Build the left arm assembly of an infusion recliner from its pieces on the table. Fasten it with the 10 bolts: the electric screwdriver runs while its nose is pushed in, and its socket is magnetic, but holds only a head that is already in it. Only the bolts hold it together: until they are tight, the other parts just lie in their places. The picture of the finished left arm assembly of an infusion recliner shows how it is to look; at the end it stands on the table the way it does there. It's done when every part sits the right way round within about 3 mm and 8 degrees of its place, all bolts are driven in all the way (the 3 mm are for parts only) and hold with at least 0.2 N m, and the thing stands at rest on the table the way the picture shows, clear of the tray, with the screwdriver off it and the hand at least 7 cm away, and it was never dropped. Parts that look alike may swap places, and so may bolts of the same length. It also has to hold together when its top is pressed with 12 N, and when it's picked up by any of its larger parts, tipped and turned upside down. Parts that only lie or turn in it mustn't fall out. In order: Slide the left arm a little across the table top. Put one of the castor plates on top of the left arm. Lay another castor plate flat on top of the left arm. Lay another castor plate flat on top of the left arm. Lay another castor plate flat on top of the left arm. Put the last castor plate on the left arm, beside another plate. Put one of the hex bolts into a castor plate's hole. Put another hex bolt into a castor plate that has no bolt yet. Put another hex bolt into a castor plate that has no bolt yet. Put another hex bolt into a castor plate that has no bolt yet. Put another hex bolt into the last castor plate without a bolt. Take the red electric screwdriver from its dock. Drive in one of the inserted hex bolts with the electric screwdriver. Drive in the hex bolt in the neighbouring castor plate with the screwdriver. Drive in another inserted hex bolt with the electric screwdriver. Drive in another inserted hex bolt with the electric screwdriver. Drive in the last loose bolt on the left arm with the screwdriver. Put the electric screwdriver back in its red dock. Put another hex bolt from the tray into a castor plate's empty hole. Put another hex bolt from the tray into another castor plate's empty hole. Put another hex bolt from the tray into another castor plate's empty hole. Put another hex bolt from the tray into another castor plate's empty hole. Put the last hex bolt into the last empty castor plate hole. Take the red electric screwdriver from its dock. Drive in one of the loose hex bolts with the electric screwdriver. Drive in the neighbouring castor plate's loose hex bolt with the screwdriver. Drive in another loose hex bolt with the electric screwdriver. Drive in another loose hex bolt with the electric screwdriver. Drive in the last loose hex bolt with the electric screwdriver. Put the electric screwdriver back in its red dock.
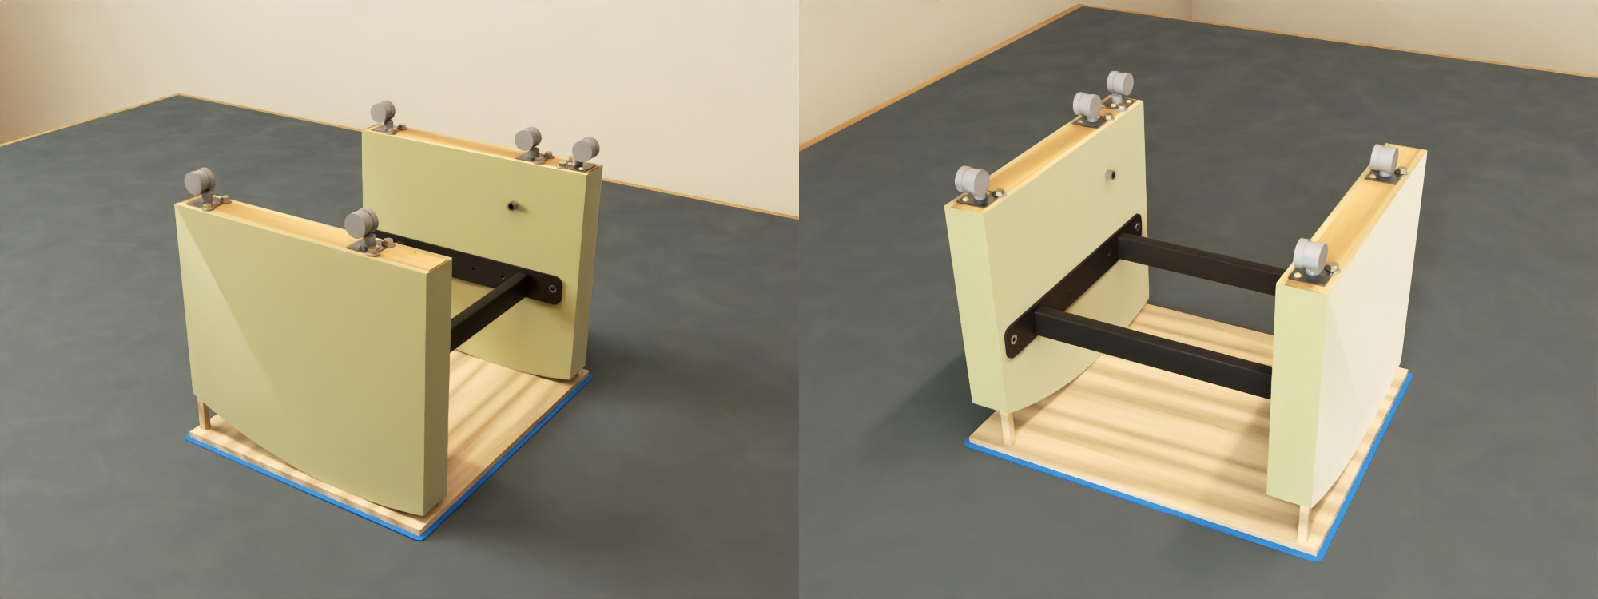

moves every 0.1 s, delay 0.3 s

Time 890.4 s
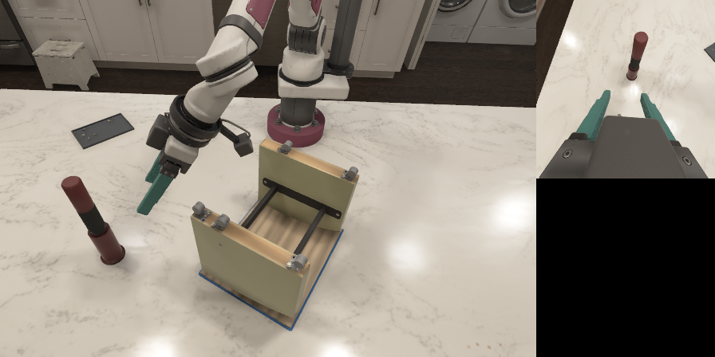C546 R449603336443582492490503599056

R470519505500486501500
R477519500500491500500
R484514498
R491509498
hold
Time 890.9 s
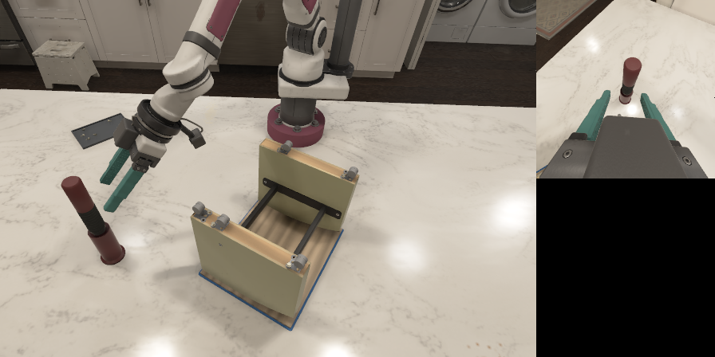C546 R430611342440574472458501591056

hold
hold
hold
hold
hold
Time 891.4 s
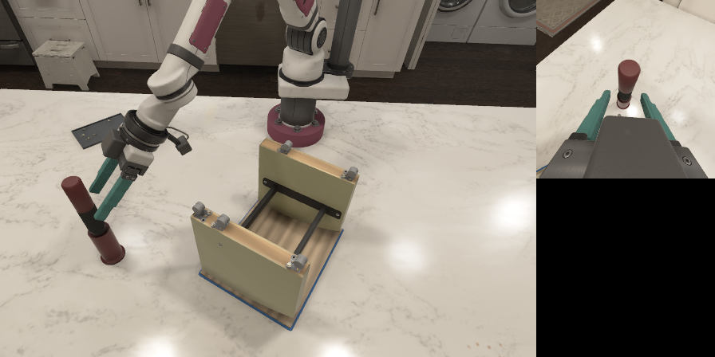C546 R425615341441574469455501589056

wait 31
R500501500
R499503499
R497506498
R494511497
R491516496
R488518494
R487519493
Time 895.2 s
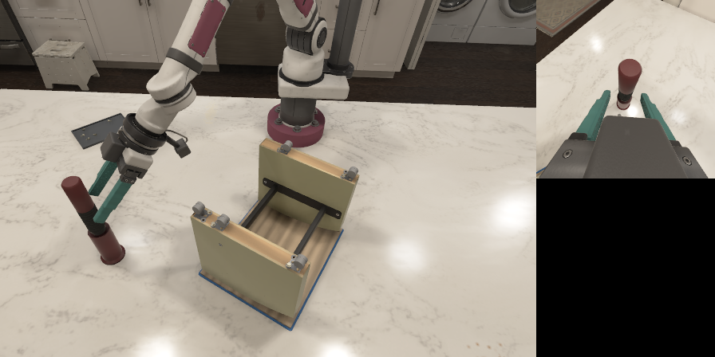C546 R424617340441574469455501589056

R489516494
R492511496
R494507497
R496504498
R498502499
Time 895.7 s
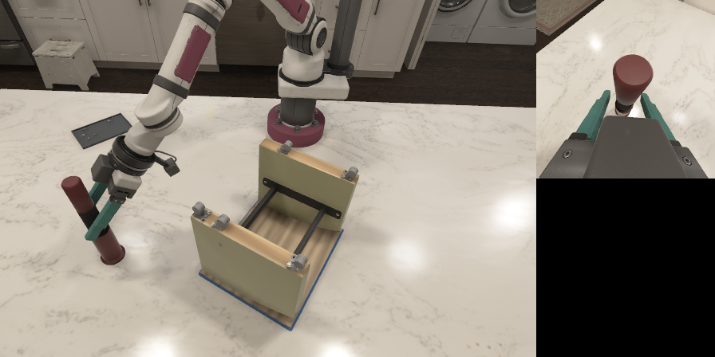C546 R418626338441575470455501589056

hold
hold
R500500500500500500460
R500500500500500500460
R500500500500500500460
R500500500500500500463
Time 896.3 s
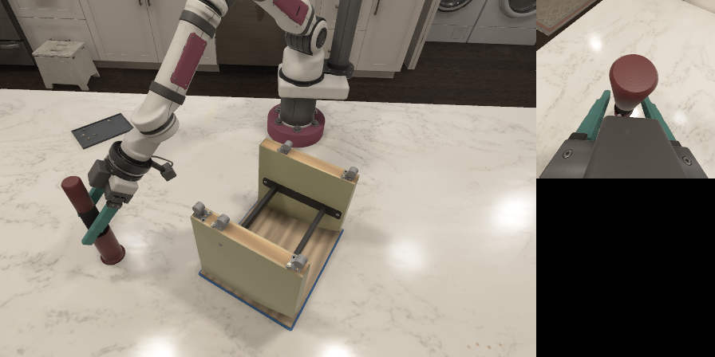C546 R417628337441574469455501589056

hold
R500500501
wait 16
R500495501
R500487501
R499477500
